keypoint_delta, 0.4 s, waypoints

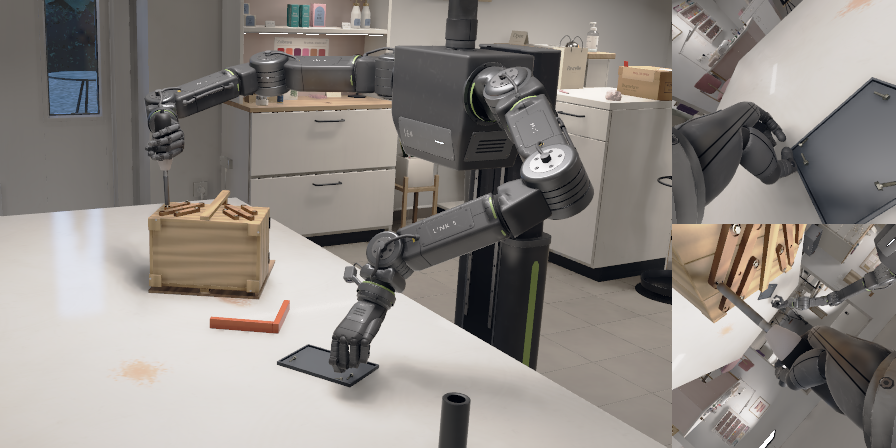R -361 333 1745, -40 21 -89, 91 16 -37, 0, tips 13 40 102, 18 47 104, 5 28 97, -11 39 103, -24 40 91. L 43 597 1307, 0 100 0, 58 0 81, 3, tips 14 -28 90, 15 -51 92, 6 -36 62, -9 -34 56, -18 -33 50. Base. Camera 622, 1 26 97, 100 -4 0

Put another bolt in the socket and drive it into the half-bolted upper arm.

R500505500499500500499500500t499518491i499487495m500499499l501498499 L500500499503501504498501497t500499500i500499500m500499500r500500500l500500499 B500500500
